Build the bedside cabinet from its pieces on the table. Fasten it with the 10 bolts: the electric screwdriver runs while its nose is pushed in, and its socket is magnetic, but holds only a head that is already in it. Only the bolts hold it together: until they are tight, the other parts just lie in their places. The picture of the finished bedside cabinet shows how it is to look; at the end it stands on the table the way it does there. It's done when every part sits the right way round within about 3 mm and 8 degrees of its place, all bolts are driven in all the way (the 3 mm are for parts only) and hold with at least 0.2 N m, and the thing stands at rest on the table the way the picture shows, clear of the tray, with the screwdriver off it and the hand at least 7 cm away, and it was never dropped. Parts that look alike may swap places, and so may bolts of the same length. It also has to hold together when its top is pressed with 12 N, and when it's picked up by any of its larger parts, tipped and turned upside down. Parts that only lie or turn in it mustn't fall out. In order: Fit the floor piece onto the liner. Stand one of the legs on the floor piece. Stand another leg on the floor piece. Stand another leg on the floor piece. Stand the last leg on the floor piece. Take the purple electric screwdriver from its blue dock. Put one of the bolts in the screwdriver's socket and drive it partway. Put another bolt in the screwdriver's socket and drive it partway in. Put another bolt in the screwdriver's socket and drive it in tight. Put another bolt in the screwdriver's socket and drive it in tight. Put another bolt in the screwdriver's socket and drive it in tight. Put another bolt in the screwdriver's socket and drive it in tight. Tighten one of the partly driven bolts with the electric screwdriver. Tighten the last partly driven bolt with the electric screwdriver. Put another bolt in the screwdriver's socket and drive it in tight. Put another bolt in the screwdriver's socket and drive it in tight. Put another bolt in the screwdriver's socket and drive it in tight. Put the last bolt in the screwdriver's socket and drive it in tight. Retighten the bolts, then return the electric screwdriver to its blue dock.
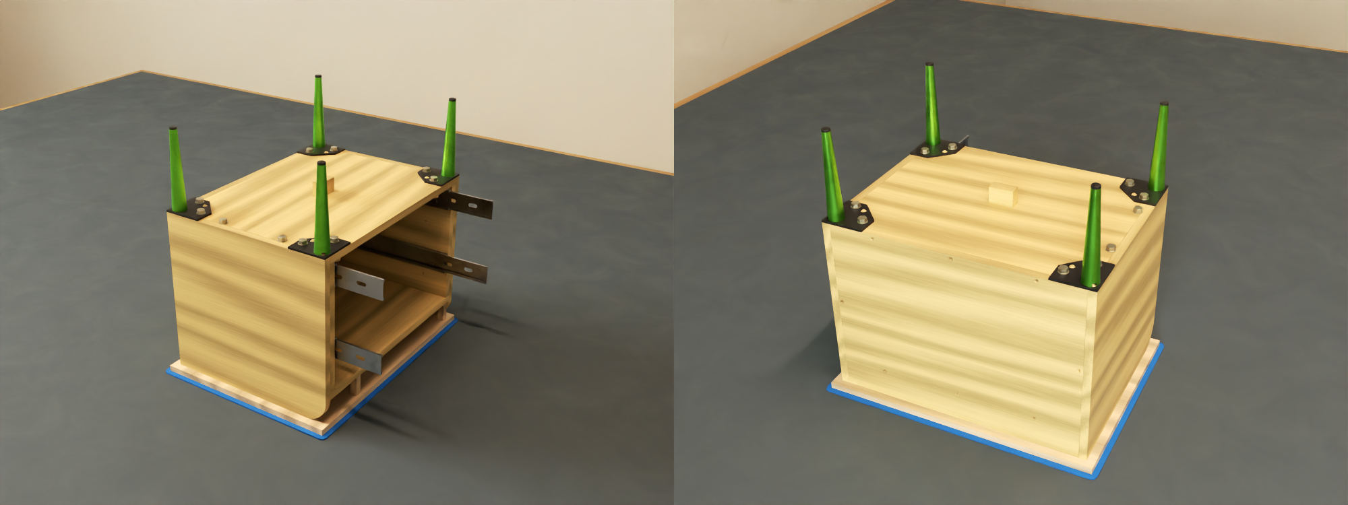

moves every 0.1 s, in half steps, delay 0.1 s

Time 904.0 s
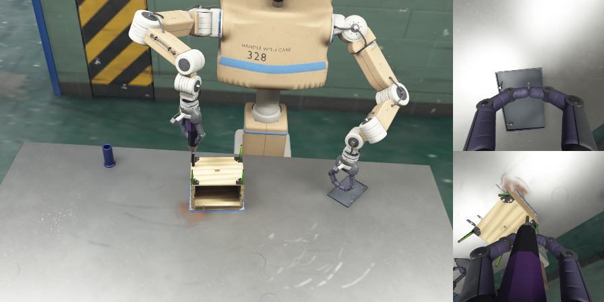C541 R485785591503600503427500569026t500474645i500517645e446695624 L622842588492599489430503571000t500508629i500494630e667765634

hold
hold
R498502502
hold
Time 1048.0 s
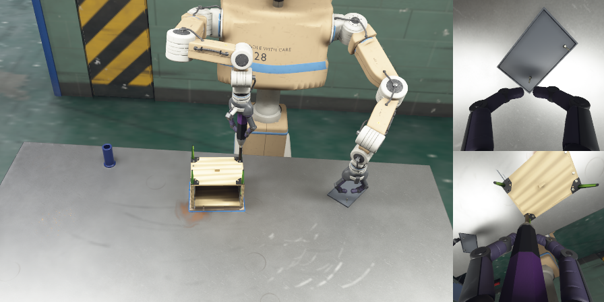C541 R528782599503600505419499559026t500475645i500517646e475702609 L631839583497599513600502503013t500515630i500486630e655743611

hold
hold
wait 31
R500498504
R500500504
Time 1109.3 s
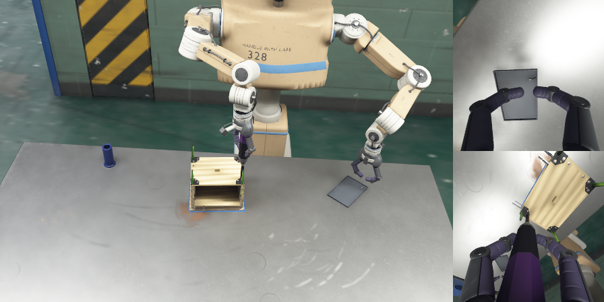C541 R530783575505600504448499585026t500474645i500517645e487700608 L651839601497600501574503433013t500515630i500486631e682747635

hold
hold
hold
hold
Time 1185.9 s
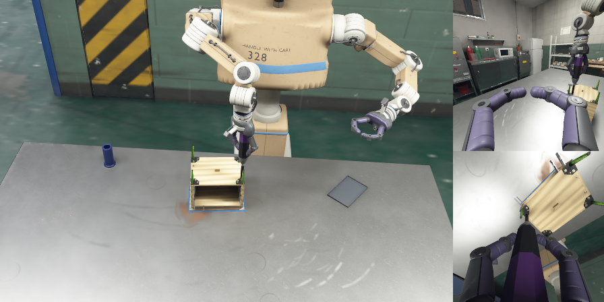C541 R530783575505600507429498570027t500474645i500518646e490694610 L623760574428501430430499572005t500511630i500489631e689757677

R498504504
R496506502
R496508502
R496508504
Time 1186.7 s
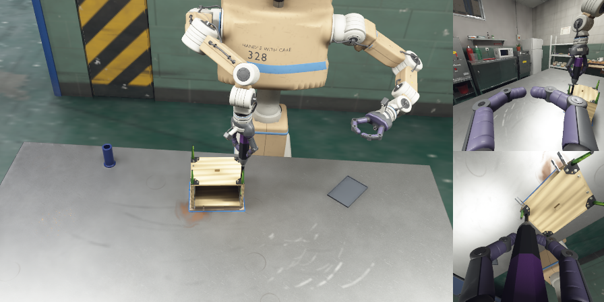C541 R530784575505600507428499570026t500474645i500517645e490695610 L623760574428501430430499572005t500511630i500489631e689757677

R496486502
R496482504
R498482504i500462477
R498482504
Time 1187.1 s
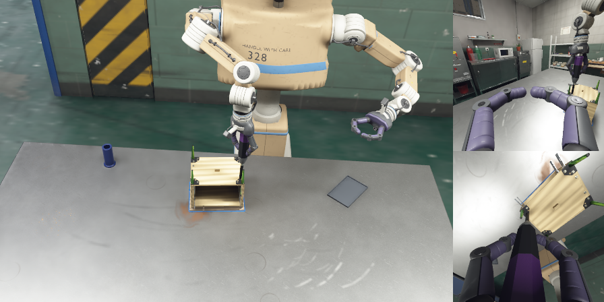C541 R529782575505600507429498570027t500474646i500517645e490693611 L623760574428501430430499572005t500511630i500489631e689757677

Ri500462478
hold
hold
Ri500462477
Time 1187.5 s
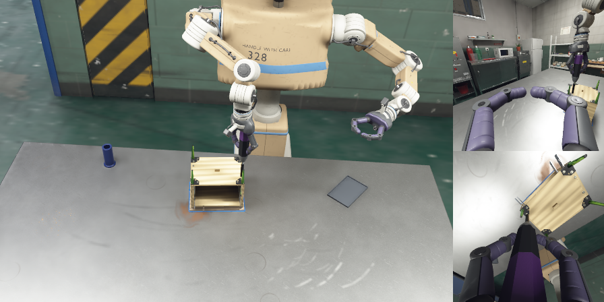C541 R529780575505600507429498570027t500474646i500517646e490692611 L623760574428501430430499572005t500511630i500489631e689757677

hold
hold
hold
hold
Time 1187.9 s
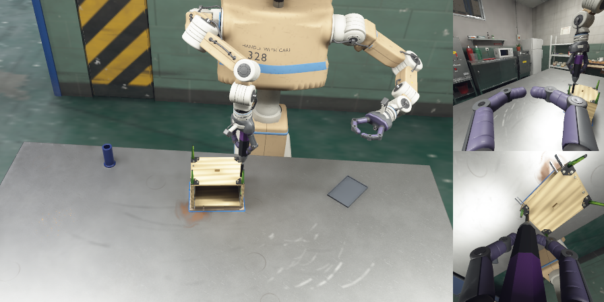C541 R529780575505600507429498570027t500474646i500517646e490692611 L623760574428501430430499572005t500511630i500489631e689757677

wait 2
R498488502
R498476502
R496468504
R496466504498498498500
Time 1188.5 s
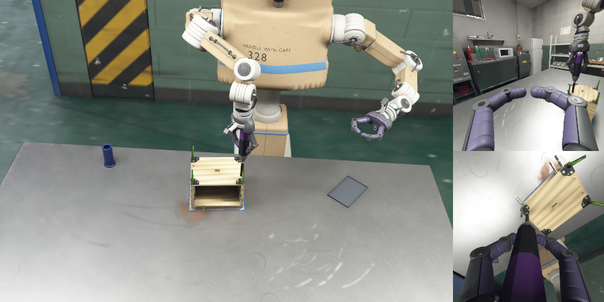C541 R529779575505600507428498570027t500474646i500517646e491692611 L623760574428501430430499572005t500511630i500489631e689757677

R496472504
R496482504
hold
hold
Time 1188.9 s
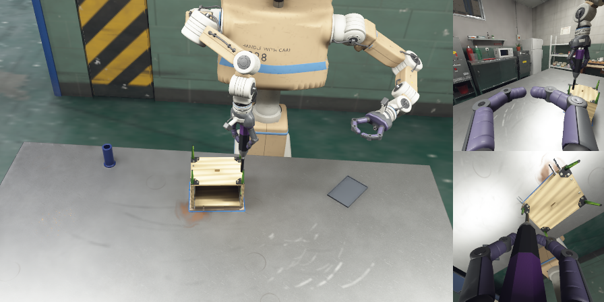C541 R529774575505600506428499569027t500474646i500517646e490689613 L623760574428501430430499572005t500511630i500489631e689757677

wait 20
Ri500462478
hold
hold
hold
hold
hold
hold
hold
hold
hold
hold
hold
hold
hold
hold
hold
hold
hold
hold
R498504502
R498522502
R498532504
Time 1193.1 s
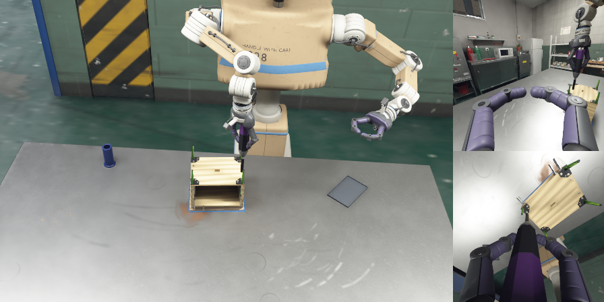C541 R529775575505600506428499569027t500474646i500517646e490689612 L623760574428501430430499572005t500511630i500489631e689757677

R498530504
R498518504
hold
hold
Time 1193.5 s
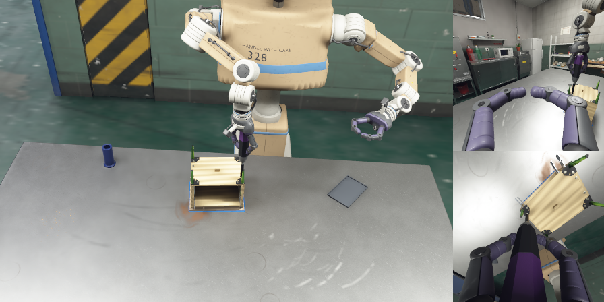C541 R529781575505600507428499569027t500474646i500517646e489693611 L623760574428501430430499572005t500511630i500489631e689757677

hold
hold
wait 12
R498500504
R498502502
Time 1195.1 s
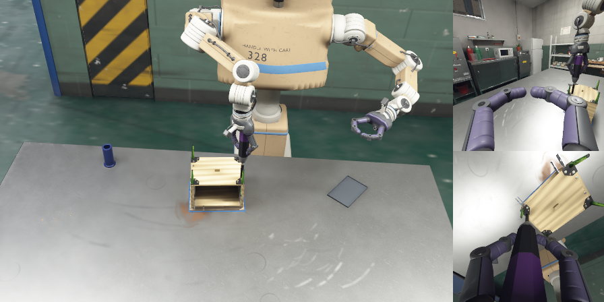C541 R529781575505600506428499569027t500474646i500517646e489693611 L623760574428501430430499572005t500511630i500489631e689757677

R498504502
R498502504
R496502504
R496502504
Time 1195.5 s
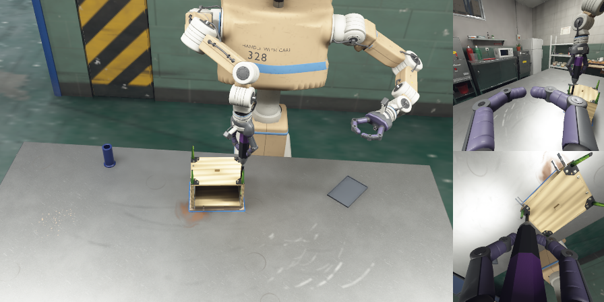C541 R529783575505600506428499569027t500474646i500517646e489694610 L623760574428501430430499572005t500511630i500489631e689757677

R496504502
R498506502
R498508502
R498508504i500463478
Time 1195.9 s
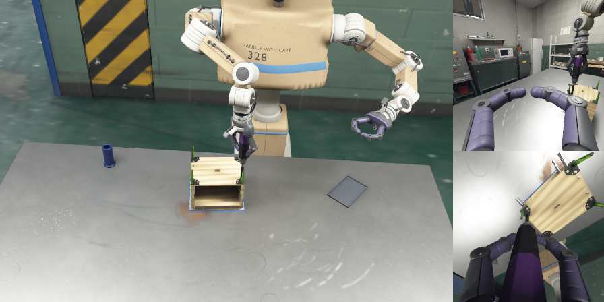C541 R529784575505600506428500569027t500474646i500517645e489694610 L623760574428501430430499572005t500511630i500489631e689757677

Ri500463479
R496504506
R496498504
R496492504
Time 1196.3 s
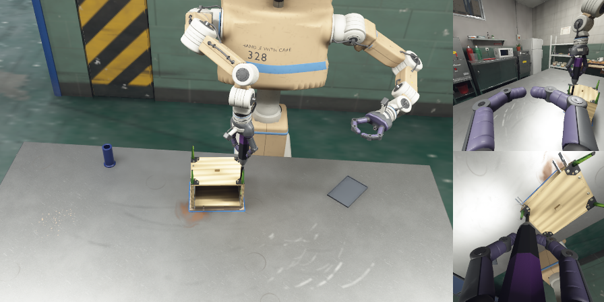C541 R529784575505600506427500569027t500474646i500517645e489695610 L623760574428501430430499572005t500511630i500489631e689757677

R498486504
R498482504
R498478504i500462478
R498480504
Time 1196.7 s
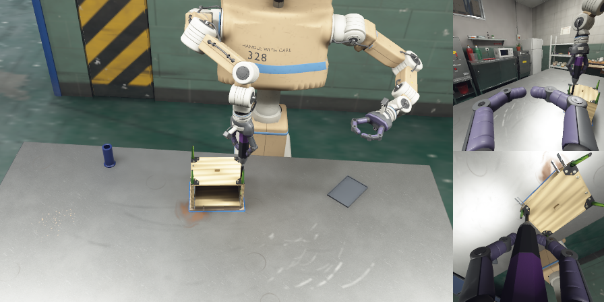C541 R529782575505600506428499569027t500474646i500518646e489694610 L623760574428501430430499572005t500511630i500489631e689757677

hold
hold
hold
hold
hold
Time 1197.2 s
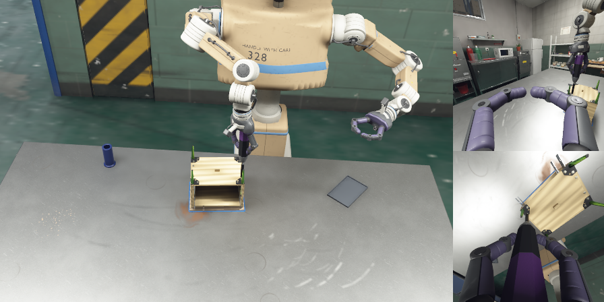C541 R529781575505600506428499569027t500474646i500518646e489693611 L623760574428501430430499572005t500511630i500489631e689757677

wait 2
R498492504
R496480504
R496468504
R494464502500498498500
R494470504
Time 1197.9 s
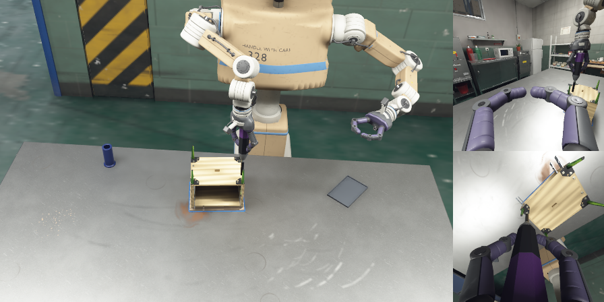C541 R529777575505600506428500569027t500474646i500518646e489691612 L623760574428501430430499572005t500511630i500489631e689757677

R496480502
hold
hold
hold
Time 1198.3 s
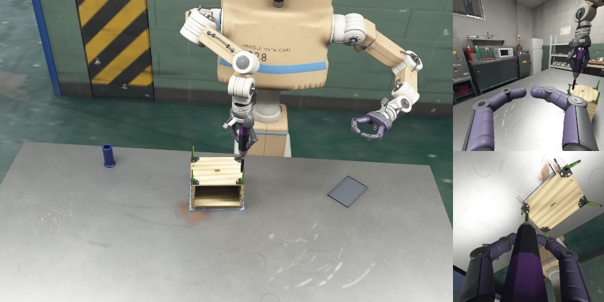C541 R529774575506600506427500569027t500474646i500518646e489689612 L623760574428501430430499572005t500511630i500489631e689757677

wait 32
Ri500462477
hold
hold
hold
hold
hold
hold
hold
hold
hold
hold
hold
hold
hold
hold
hold
hold
hold
hold
hold
hold
hold
hold
hold
hold
R496494504
R495494518
R492494538
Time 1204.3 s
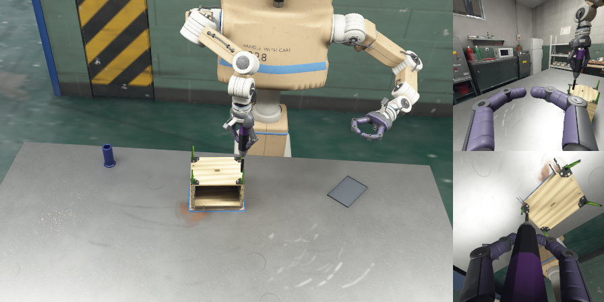C541 R529774575506600507427500569027t500474646i500518646e489689612 L623760574428501430430499572005t500511630i500489631e689757677

R489494561
R485494579
R484494587500502500500
R482492589
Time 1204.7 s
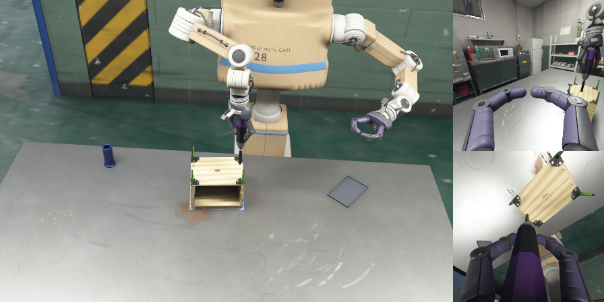C541 R527774588506600506427500569027t500474646i500518646e479687614 L623760574428501430430499572005t500511630i500489631e689757677

R485492577
R489494561502500502500
R492496538
hold
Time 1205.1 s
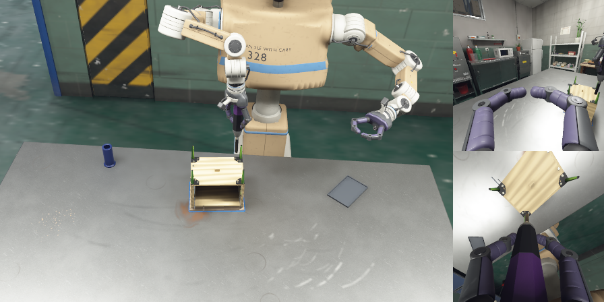C541 R524774602505600506428500569027t500474646i500518646e471686616 L623760574428501430430499572005t500511630i500489631e689757677

R498494504
hold
hold
hold
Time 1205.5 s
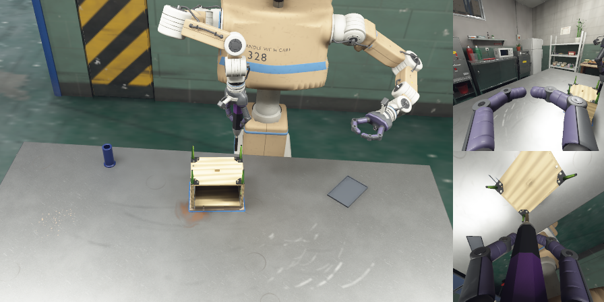C541 R524774602505600506428499569027t500474646i500518646e470686616 L623760574428501430430499572005t500511630i500489631e689757677

hold
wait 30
R498500502
R498514502
R500522500
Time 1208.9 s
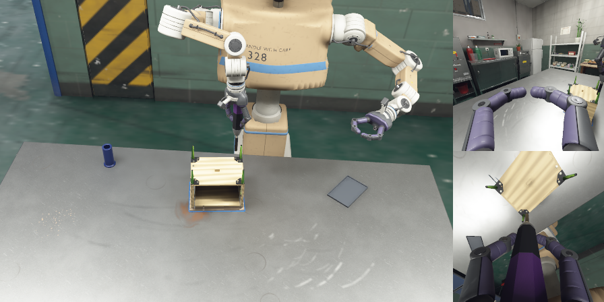C541 R524774602505600507428499569027t500474646i500518646e470686616 L623760574428501430430499572005t500511630i500489631e689757677

R500516500
R500510502
hold
hold
